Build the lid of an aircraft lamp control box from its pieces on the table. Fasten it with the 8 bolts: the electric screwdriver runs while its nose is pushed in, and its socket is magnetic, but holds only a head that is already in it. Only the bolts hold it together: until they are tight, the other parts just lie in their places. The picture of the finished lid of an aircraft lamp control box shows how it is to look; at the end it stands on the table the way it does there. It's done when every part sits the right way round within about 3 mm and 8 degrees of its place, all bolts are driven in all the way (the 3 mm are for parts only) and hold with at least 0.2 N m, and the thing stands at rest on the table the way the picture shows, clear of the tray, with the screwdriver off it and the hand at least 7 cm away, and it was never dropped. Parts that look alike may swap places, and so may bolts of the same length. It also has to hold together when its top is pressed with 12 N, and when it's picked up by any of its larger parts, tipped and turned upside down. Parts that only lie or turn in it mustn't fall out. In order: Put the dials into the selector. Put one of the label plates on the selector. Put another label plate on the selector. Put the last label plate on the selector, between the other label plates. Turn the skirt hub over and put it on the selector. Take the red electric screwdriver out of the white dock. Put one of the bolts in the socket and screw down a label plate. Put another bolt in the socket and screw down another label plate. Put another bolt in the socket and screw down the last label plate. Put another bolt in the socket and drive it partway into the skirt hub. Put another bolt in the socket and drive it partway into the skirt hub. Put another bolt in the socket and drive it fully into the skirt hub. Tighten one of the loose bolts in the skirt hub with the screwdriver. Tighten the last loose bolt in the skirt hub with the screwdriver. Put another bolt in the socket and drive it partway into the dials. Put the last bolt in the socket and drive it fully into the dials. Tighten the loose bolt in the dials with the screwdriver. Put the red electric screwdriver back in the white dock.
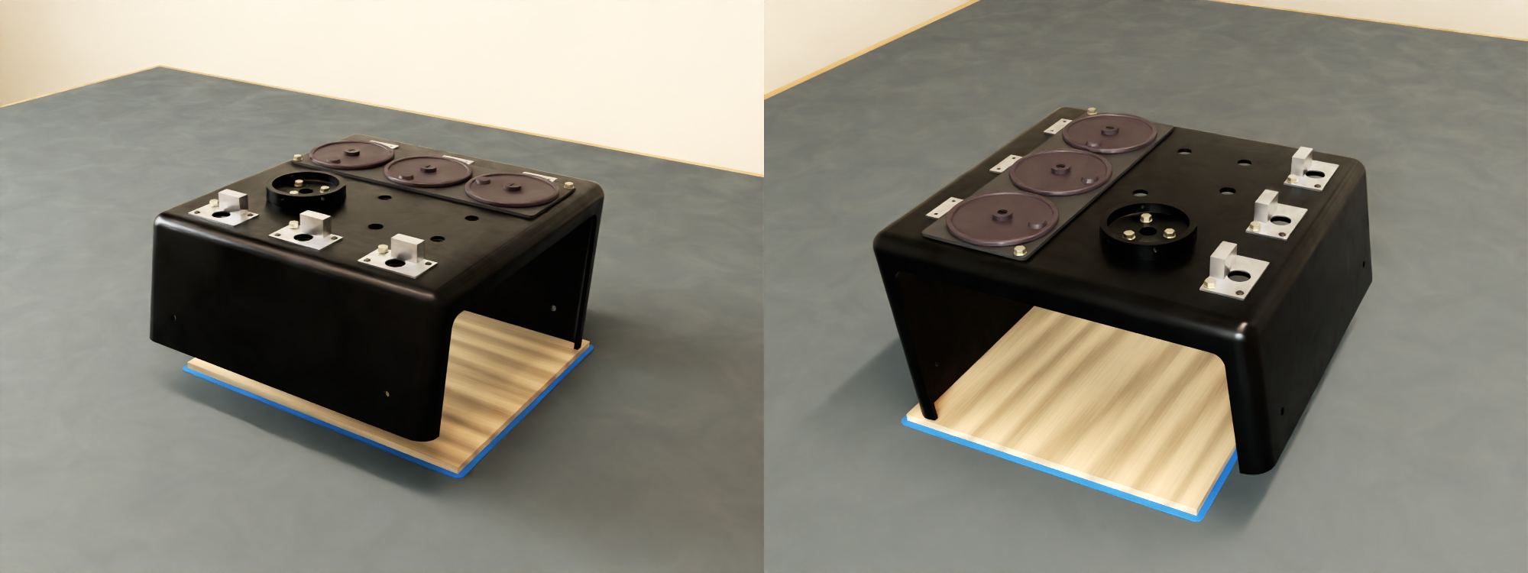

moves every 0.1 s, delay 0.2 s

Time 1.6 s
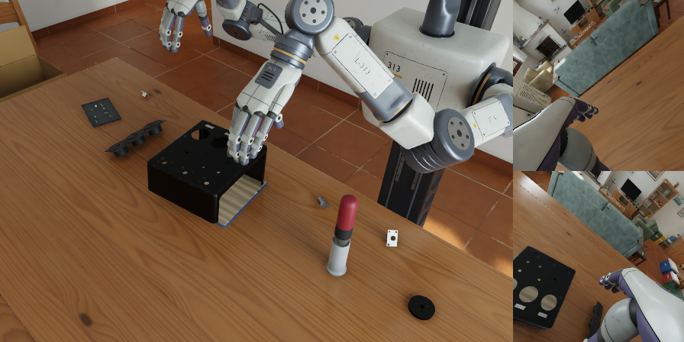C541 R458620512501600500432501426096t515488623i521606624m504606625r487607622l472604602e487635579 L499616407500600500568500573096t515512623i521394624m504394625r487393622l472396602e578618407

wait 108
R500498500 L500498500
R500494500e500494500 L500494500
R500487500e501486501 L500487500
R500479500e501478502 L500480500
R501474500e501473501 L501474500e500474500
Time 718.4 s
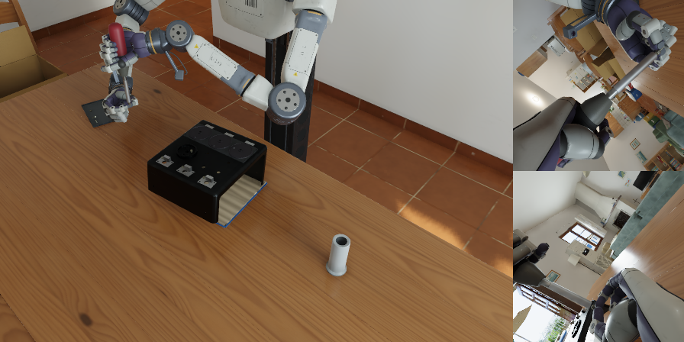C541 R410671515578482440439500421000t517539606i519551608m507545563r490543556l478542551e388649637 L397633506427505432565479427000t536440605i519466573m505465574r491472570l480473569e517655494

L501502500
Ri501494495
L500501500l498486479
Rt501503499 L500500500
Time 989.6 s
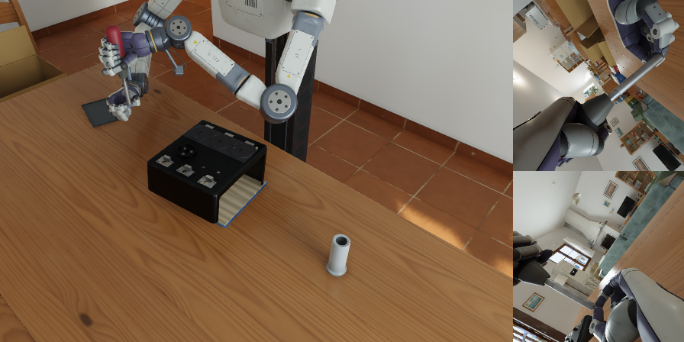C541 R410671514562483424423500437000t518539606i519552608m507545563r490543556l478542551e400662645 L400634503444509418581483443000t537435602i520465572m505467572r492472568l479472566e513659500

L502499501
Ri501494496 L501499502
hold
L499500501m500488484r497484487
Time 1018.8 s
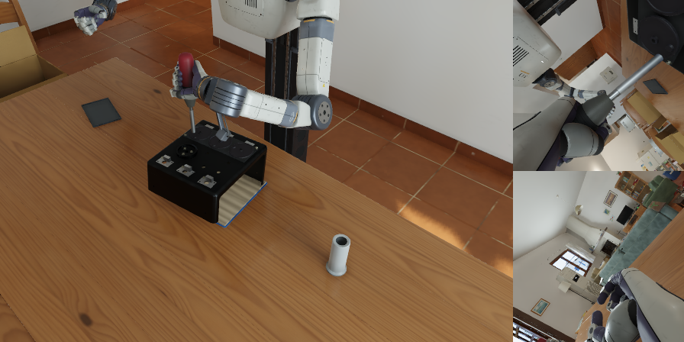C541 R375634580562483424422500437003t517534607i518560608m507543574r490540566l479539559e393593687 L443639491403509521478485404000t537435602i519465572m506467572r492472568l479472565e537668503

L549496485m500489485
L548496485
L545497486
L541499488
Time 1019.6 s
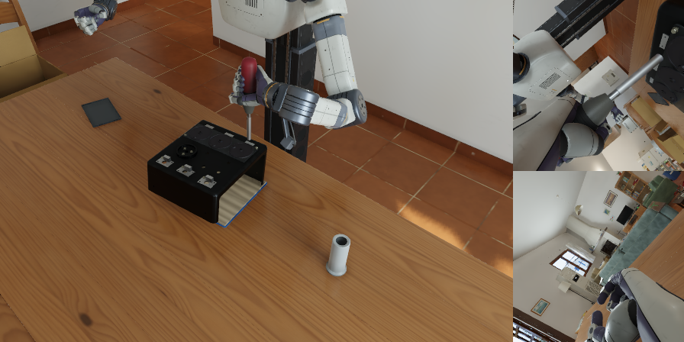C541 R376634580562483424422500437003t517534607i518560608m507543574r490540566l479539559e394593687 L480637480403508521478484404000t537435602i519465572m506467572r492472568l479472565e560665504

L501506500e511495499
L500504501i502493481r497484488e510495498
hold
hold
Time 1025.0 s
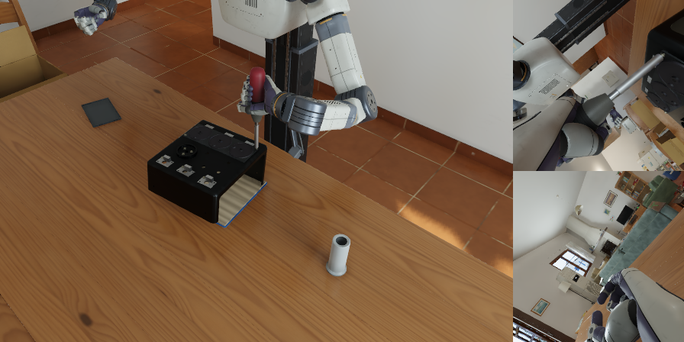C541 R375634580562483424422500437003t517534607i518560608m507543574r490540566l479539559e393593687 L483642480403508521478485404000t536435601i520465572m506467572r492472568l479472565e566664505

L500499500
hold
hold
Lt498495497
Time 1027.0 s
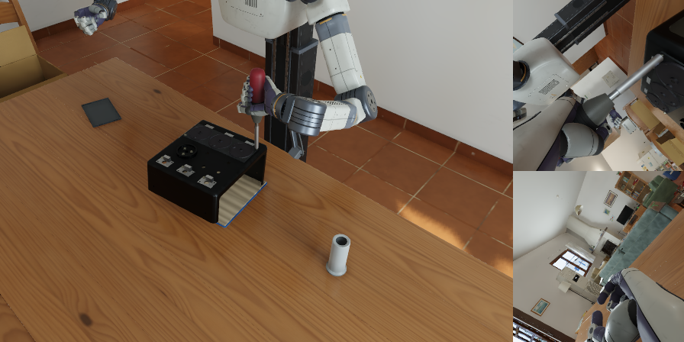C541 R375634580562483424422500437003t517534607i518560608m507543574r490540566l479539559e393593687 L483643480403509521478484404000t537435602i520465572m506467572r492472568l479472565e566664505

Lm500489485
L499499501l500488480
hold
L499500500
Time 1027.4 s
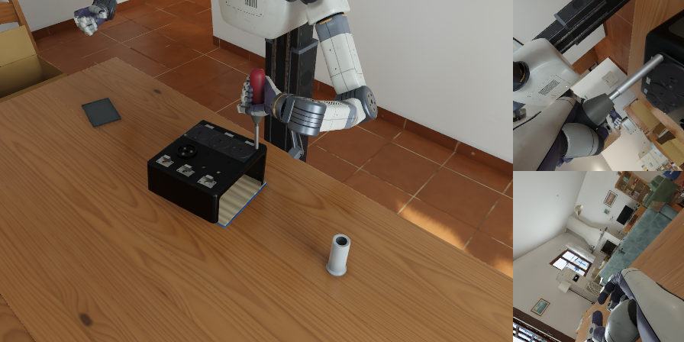C541 R375634580562483424422500437003t517534607i518560608m507543574r490540566l479539559e393593687 L483643480403509522477484404000t537435602i520465572m506467572r492472568l479472565e566664506

L499500499
L500501499m499489485
L501501499l499488480
L502500500r497484487
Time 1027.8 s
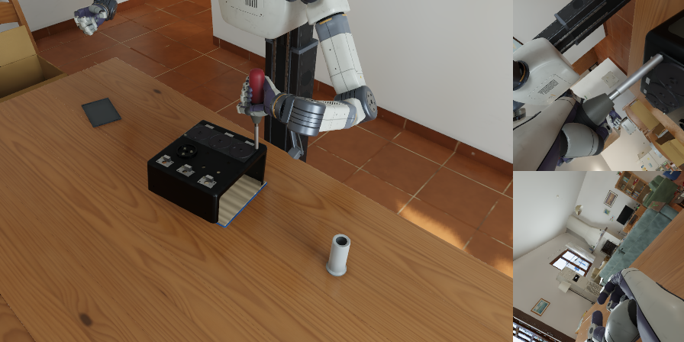C541 R376634580562483424422500437003t517534607i518560608m507543574r490540566l479539559e393593687 L483643480403509522477484404000t537435602i520465572m506467572r492472568l479471565e566664505

hold
L502500501
hold
L501500502i502493480
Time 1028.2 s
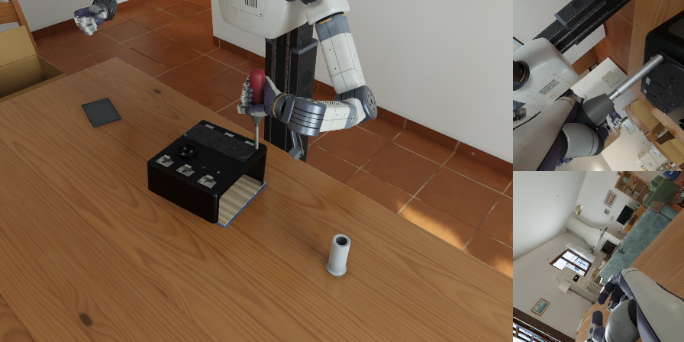C541 R375634580562483424422500437003t517534607i518560608m507543574r490540566l479539559e393593687 L483643480403509521477485404000t537435602i520465572m505467572r491472568l479471565e566664505

L500500502r498484487
L499500501m500489485l499488480
L498500501
L498500500
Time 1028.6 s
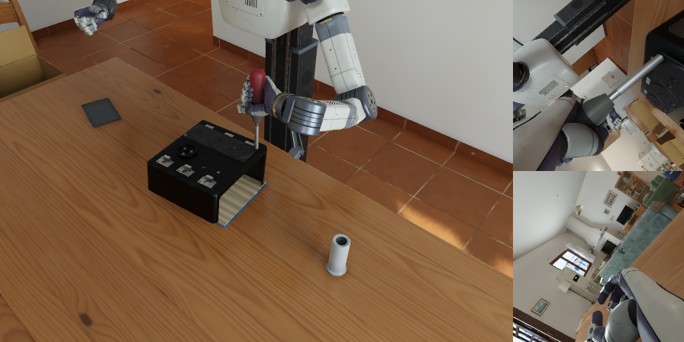C541 R375634580562483424422500437003t517534607i518560608m507543574r490540566l479539559e393593687 L483643480403509522477484404000t537435602i520465572m505467572r491472568l479471565e566665506

L499499499
L500499498
L501499498m501489485
L501500499r499484487
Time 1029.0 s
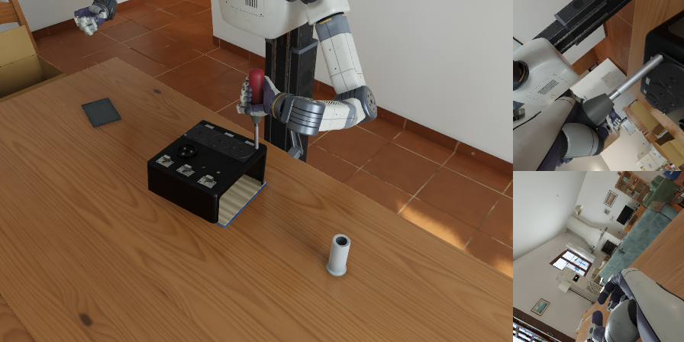C541 R375634580562483424422500437003t517534607i518560608m507543574r490540566l479539559e393593687 L483643480403510522477484404000t537435602i520465572m505467572r491472568l479472565e566664505

hold
hold
hold
hold
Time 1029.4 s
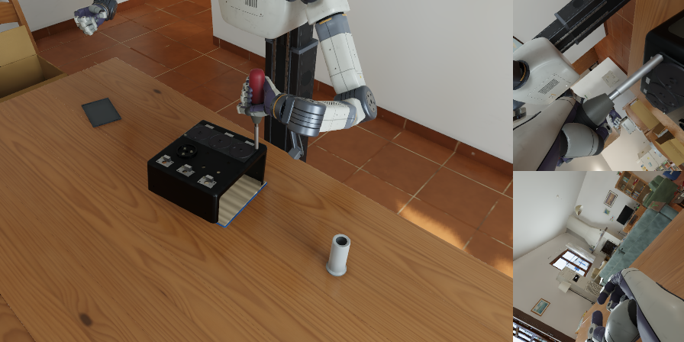C541 R375634581562483424422500437003t517534607i518560608m507543574r490540566l479539559e393593687 L483643479403509521478485404000t537435602i520465572m506467572r492472568l479472565e566664505

Lr498484487l498488480
Lm500489485
Le461520511
hold
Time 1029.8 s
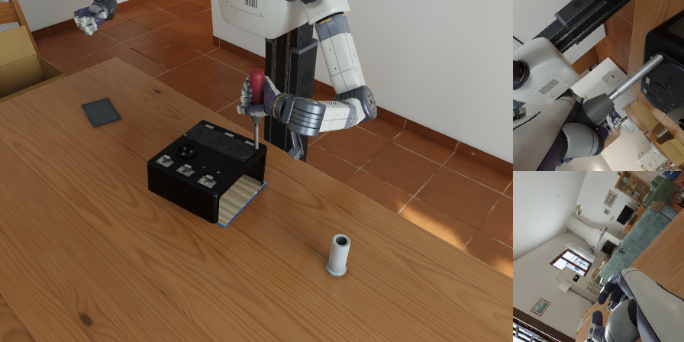C541 R375634581562483424422500437003t517534607i518560608m507543574r490540566l479539559e393593687 L483643479403509521477485404000t537435602i520465572m506467572r492472568l479472565e566664505

Ll499488480
hold
hold
Lm499489485
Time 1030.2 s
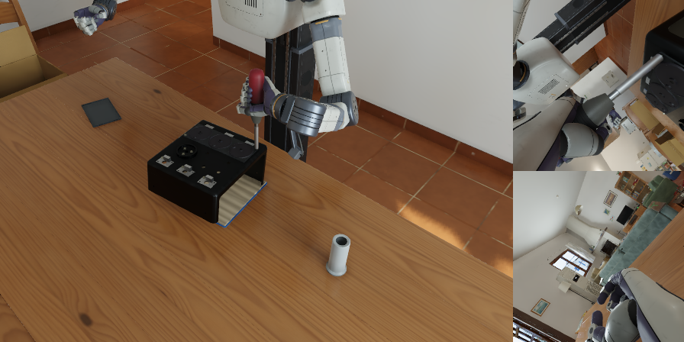C541 R375634581562483424422500437003t517534607i518560608m507543574r490540566l479539559e393593687 L483643479403509521477485404000t537435602i520465572m506467572r492472568l479472565e556669508

hold
hold
L500502499
L499502499
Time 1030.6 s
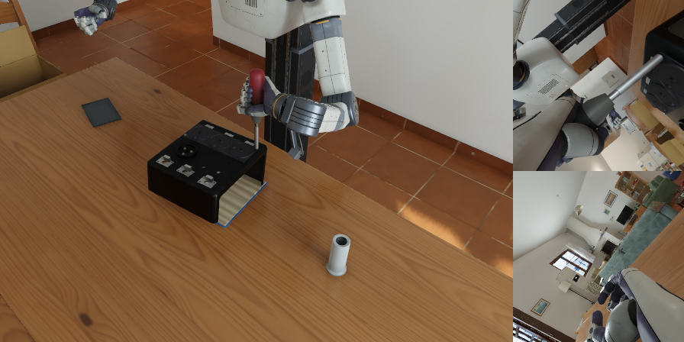C541 R375634580562483424422500437003t517534607i518560608m507543574r490540566l479539559e393593687 L483643479403509521477485404000t537435602i520465572m505467572r492472568l479472565e556669508

L499503500r497484487
hold
hold
L500502499m500489485
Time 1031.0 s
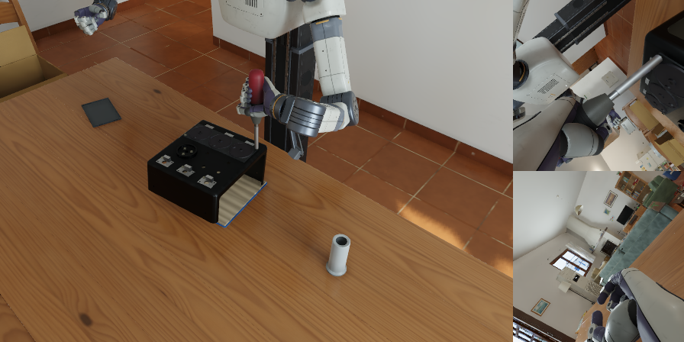C541 R375634581562483424422500437003t517534607i518560608m507543574r490540566l479539559e393593687 L483644480403510521477485404000t537435602i520465572m505467572r491472568l479472565e556669508

L500503499
Lr498484487l500488480
hold
hold
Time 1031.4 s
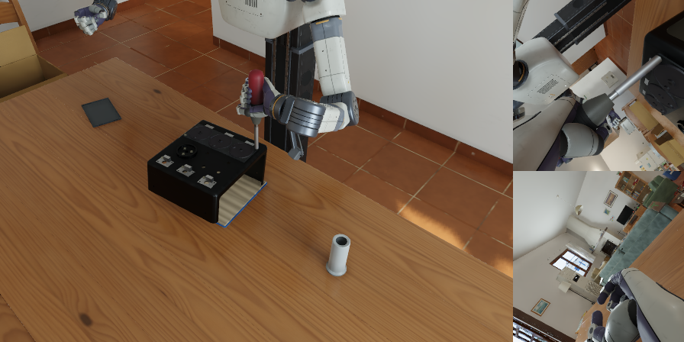C541 R375634581562483424422500437003t517534607i518560608m507543574r490540566l479539559e393593687 L483644479403510521477485404000t537435602i520465572m505467572r491472568l479472565e556669508

L500503499m501489485
hold
Lr499484487
L500503500t498493496
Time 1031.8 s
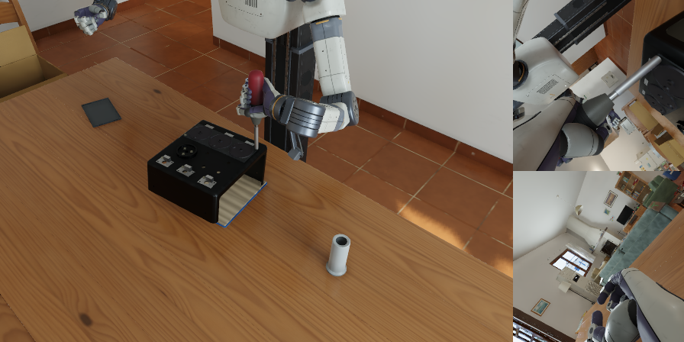C541 R375634581562483424422500437003t517534607i518560608m507543574r490540566l479539559e393593687 L483644479403510521478485404000t537435602i520465572m506467572r491472568l479472565e556669508

hold
hold
L501503499l499488480
Li501493481
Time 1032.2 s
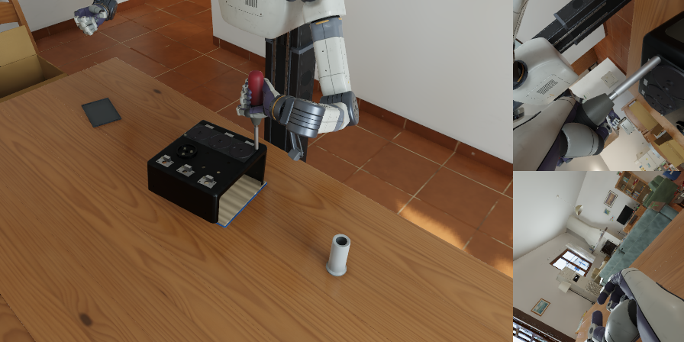C541 R375634581562483424422500437003t517534607i518560608m507543574r490540566l479539559e393593687 L483644480403510521477485404000t537435602i520465572m506467572r492472568l479472565e556670508

Lm500489485
hold
L500503499
Lr498484488
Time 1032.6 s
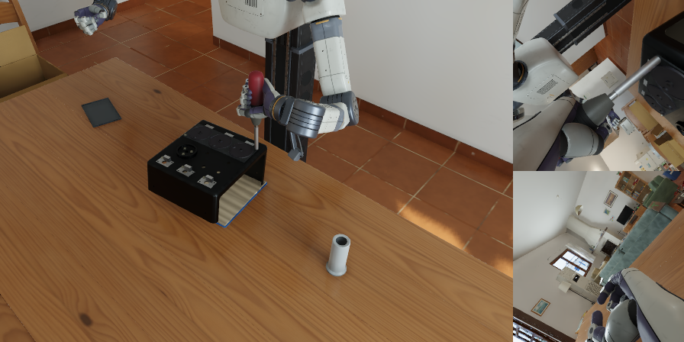C541 R375634581562483424422500437003t517534607i518560608m507543574r490540566l479539559e393593687 L483645479403510521477485404000t537435602i519465572m506467572r492472568l479472565e556670508

Lt497494496
L500503499
hold
Li502493481m499489485
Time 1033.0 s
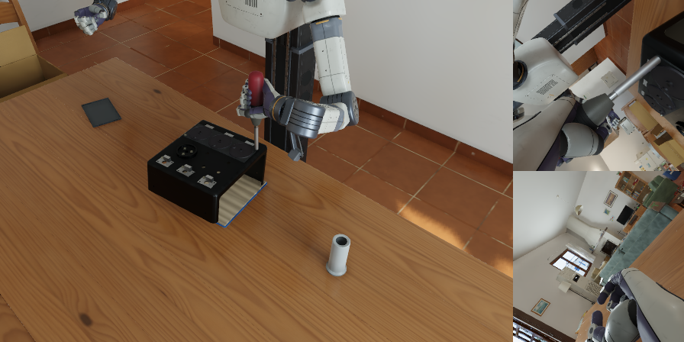C541 R375634581562483424422500437003t517534607i518560608m507543574r490540566l479539559e393593687 L483645479403510521478485404000t537435602i519465572m506467572r492472568l479472565e556670508

L501503500
hold
L500503500
L500503499
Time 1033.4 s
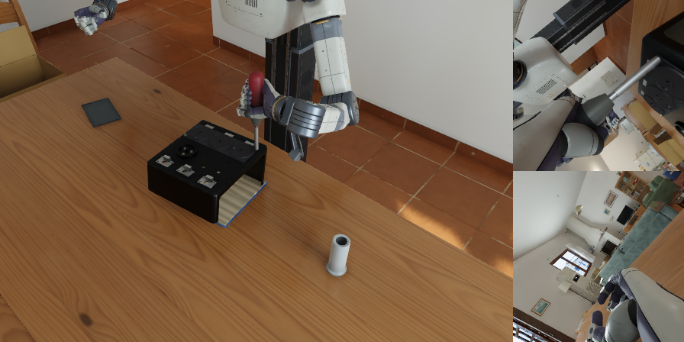C541 R375634581562483424422500437003t517534607i518560608m507543574r490540566l479539559e393593687 L483645479403510520478485404000t537434601i519465572m505467572r491472568l479472565e556670509

hold
Lm500489485
Le489505505
Lt497495497r497484487
hold
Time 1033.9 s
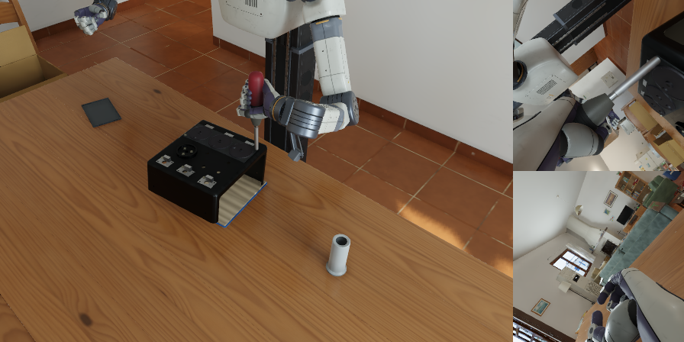C541 R375634581562483424422500437003t517534607i518560608m507543574r490540566l479539559e393593687 L483645480403510521478485404000t537434601i519465572m505467572r491472568l479472565e556670509

L500502499l498488480
L500499499r498484487e505498498
L500497499m501489485e509496496
L500497499l499488480e510496496
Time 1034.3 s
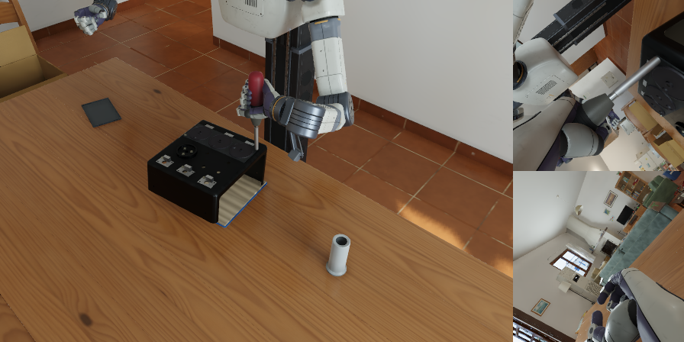C541 R375634581562483424422500437003t517534607i518560608m507543574r490540566l479539559e393593687 L483645480403510521478485404000t536435601i519465572m505467572r491472568l479472565e553671509

L500496499e510495496
L500495499e510494496
L500494499r498484487l499488480e509494495
L500493500e509493494
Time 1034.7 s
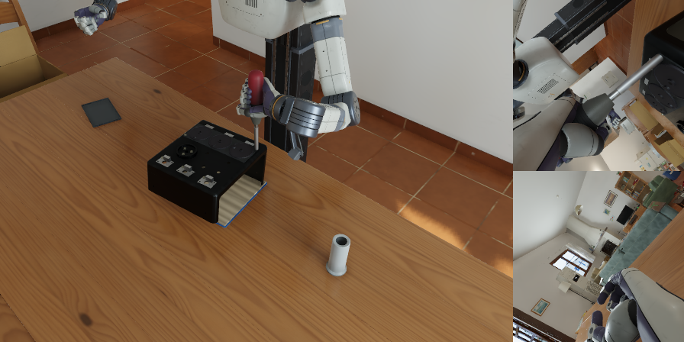C541 R375634580562483424422500437003t517534607i518560608m507543574r490540566l479539559e394593687 L483644479403510521478485404000t536435601i520465572m506467572r491472568l479472565e557669508

L500495501e510493495
L500496501e510493496
Lt498494497m500489485
L500498500
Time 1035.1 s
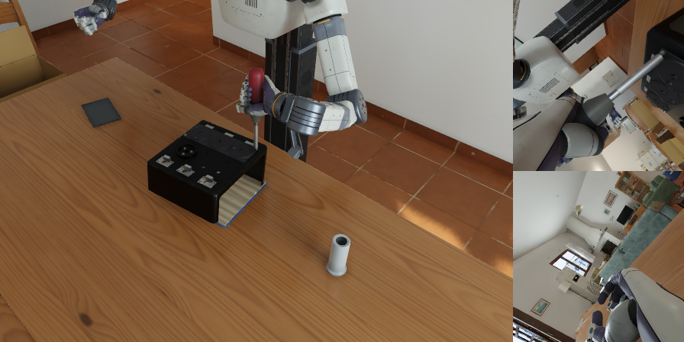C541 R375634580562483424422500437003t517534607i518560608m507543574r490540566l479539559e393593687 L483642479403509521478485404000t536435601i520465572m506467572r491472568l479472565e561667506

hold
L500499500
Lm499489485
hold
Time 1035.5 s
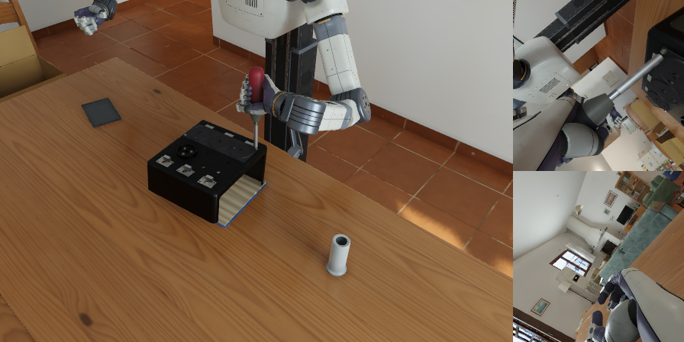C541 R375634580562483424422500437003t517534607i518560608m507543574r490540566l479539559e393593687 L483641479403509521477485404000t537435602i520465572m506467572r491472568l479472565e562666505

Lr499484487
Ll500488480
hold
hold
Lr498484487
Ll499488480
Lm500489485
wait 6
Lt497493496
Lr497484487
hold
hold
hold
Lr498484487
hold
Lm501489485
hold
hold
hold
Ll498488480
hold
Lm500489485
Li502493480l499488480
hold
hold
Lr499484487
hold
Lm499489485
hold
hold
Lr498484487
hold
hold
L501496500500499498500
L502493499500498496500
L505490496500495492500
L508490493500492488500
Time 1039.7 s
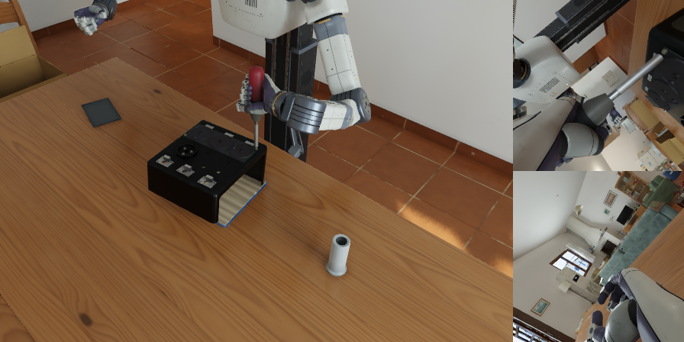C541 R375634580562483424422500437003t517534607i518560608m507543574r490540566l479539559e393593687 L483641479403510521478485404000t537435602i520465572m505467572r492472568l479472565e562666505

L510491490500487482500e523483491
L512493488501484478500m500489485r497484487l500488480
L513495487501483476500
L513496486501482475500
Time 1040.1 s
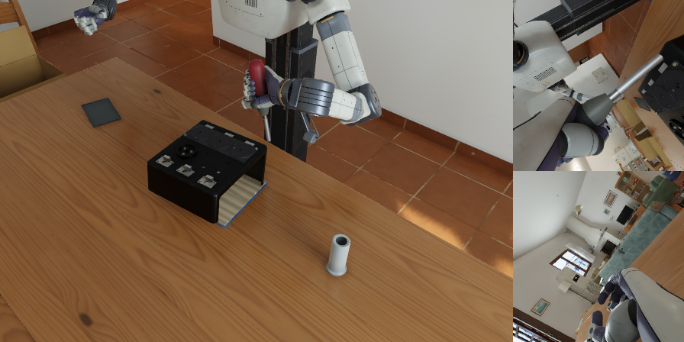C541 R375634580562483424422500437003t517534607i518560608m507543574r490540566l479539559e393593687 L486638475404528507489489401000t537435602i520465572m505467572r492472568l479472565e568661503

L512497486500482475500l499488480
L512497486500482475500
L512497485500481476500
L512497485500479478500
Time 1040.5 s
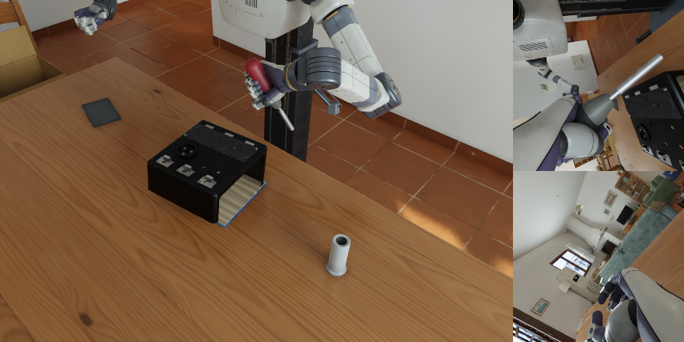C541 R375634580562483424422500437003t517534607i518560608m507543574r490540566l479539559e393593687 L492639468421559486511490401000t537435602i520465572m505467572r491472568l479472565e577651498

L512497485498478480500
L513498484496477482500
L513499484494475483500r498484487
L512499484494474484500m501489485
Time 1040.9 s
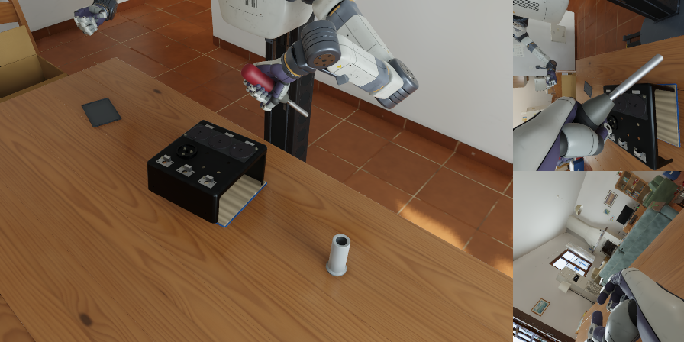C541 R375634580562483424422500437003t517534607i518560608m507543574r490540566l479539559e393593687 L498639461449579465535482408000t537435602i520465572m505467572r491472568l479472565e583639493

L512500484494474485500i502493481
L512500483493475485500
L513500482492475486500r499484487
L513500482491475488500
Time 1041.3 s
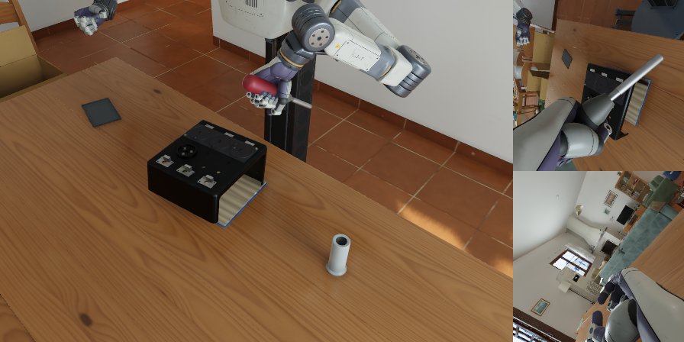C541 R375634580562483424422500437003t517534607i518560608m507543574r490540566l479539559e393593687 L505639453484582445560464428000t537435602i520465572m506467572r491472568l479472565e587629491

L513501482489475491500
L514502482486475494500m500489485
L514502481484476496500
L515502481482476497500
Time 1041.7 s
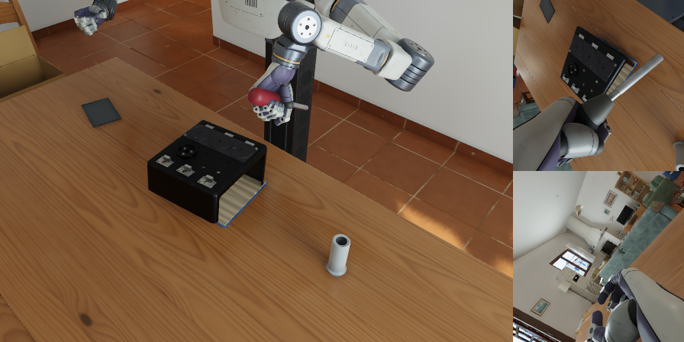C541 R375634580562483424422500437003t517534607i518560608m507543574r490540566l479539559e393593687 L512640445518573435573445459000t537435602i520465572m506467572r492472568l479472565e587624488

L515502480481476497500
L515503480481477498500
L515503479480479500500m499489485
L515504478479481502500r498484488
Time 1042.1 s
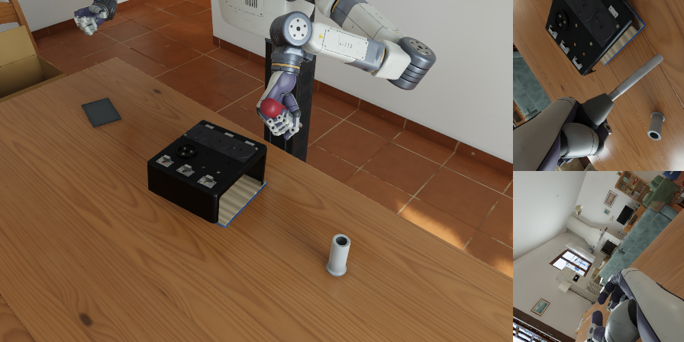C541 R375634580562483424422500437003t517534607i518560608m507543574r490540566l479539559e393593687 L519640436545554429577437501000t537435602i520465572m506467572r492472568l479472565e588623488

L517503478477483504500
L518503479475486506500
L518503479473488507500
L518503478473490507500
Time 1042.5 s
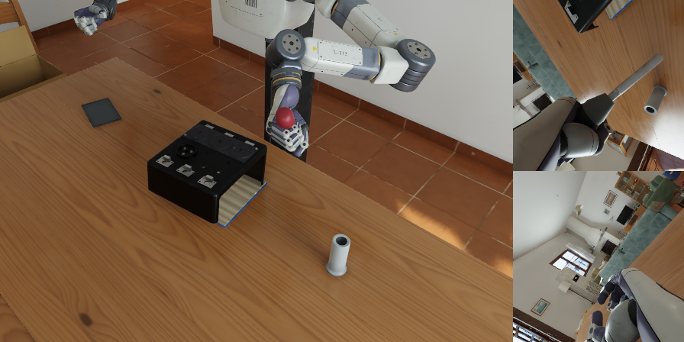C541 R375634580562483424422500437003t517534607i518560608m507543574r490540566l479539559e393593687 L526641427563534430574446540000t537435602i520465572m505467572r492472568l479472565e589625490

L517503480475491507500r497484487
L515503482478492506500
L510503487484494504500
L506502491490496503500
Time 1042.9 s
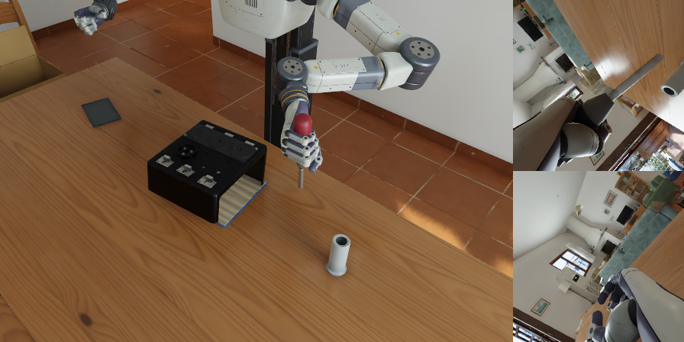C541 R375634580562483424422500437003t517534607i518560608m507543574r490540566l479539559e393593687 L534641418571515431570473566000t537435602i520465572m505467572r491472568l479472565e593626493

L503500496495498501500l498488480
Lr498484487
L501499501500500501500
hold
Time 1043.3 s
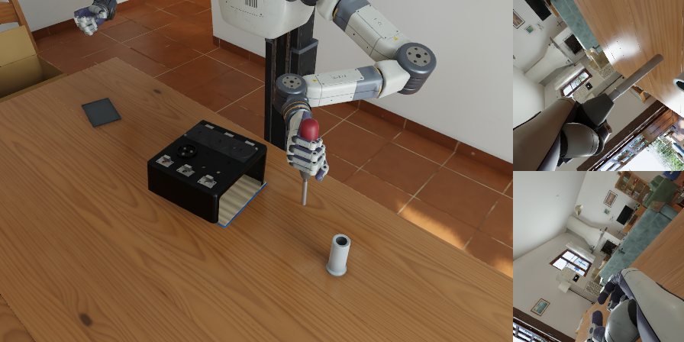C541 R375634580562483424422500437003t517534607i518560608m507543574r490540566l479539559e393593687 L536642415574508433567484572000t537435602i520465572m505467572r491472568l479472565e592630495

L500499500501500501500m500489485l499488480
hold
L500499501501500501500
L500499501
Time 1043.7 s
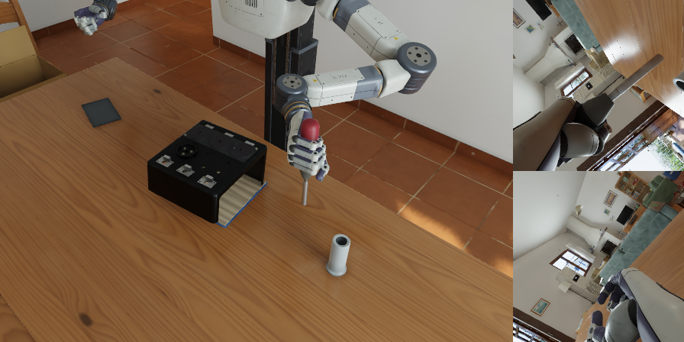C541 R376634580562483424422500437003t517534607i518560608m507543574r490540566l479539559e393593687 L537642415574508433567484572000t537435602i520465572m505467572r491472568l479472565e593629495

hold
hold
L500499500501500501500
hold
Lr499484487
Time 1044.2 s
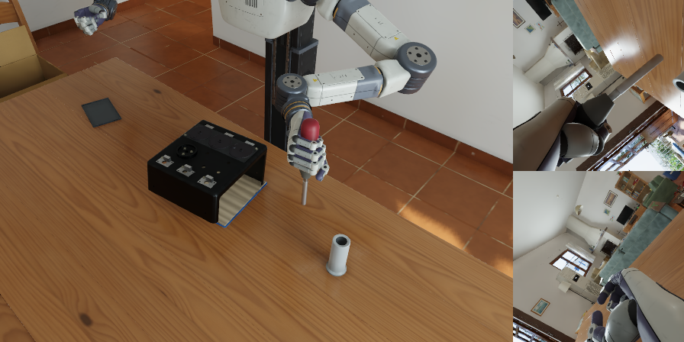C541 R375634580562483424422500437003t517534607i518560608m507543574r490540566l479539559e393593687 L537642415574509433568484572000t537435602i520465572m505467572r491472568l479472565e593629495

hold
hold
Ll500488480
Lr498484487
hold
Ll499488480
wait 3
L502499498i501493480
L506500495
L513501489m500489485r497484487
L519502483
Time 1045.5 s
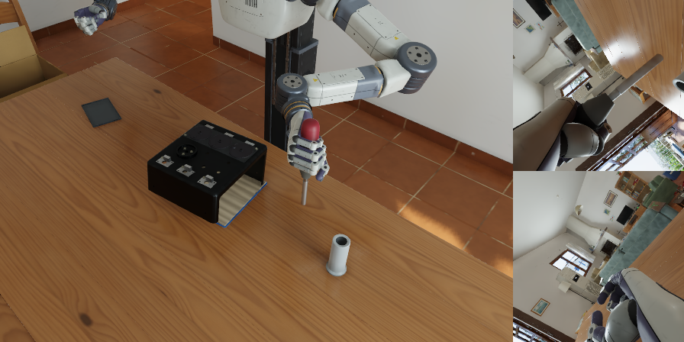C541 R375634580562483424422500437003t517534607i518560608m507543574r490540566l479539559e393593687 L537642415574509433568484572000t537435602i520465572m505467572r492472568l479472565e593629495

L525503477
L528504473
L528505473
L526505475
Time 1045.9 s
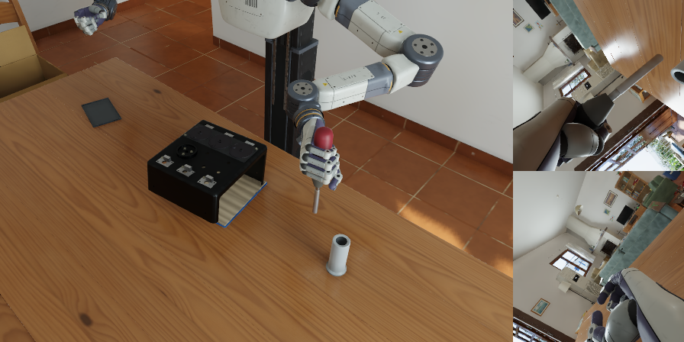C541 R375634580562483424422500437003t517534607i518560608m507543574r490540566l479539559e393593687 L544643408574509433567484572000t536435602i519465572m505467572r491472568l479472565e596624495

L521509481t498494495r498484487
L516511486
L509516492i502493481
L504520497
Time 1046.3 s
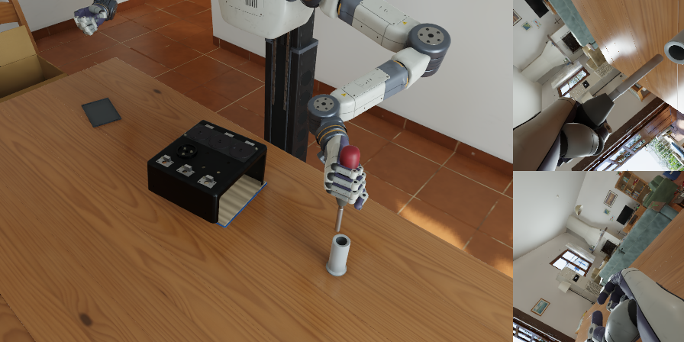C541 R376634580562483424422500437003t517534607i518560608m507543574r490540566l479539559e393593687 L555646398574509433567484572000t536435602i519465572m505467572r491472568l479472565e599618496

L500524500t498495497
L500527500
L499531500t497495498l498488480
L500532500
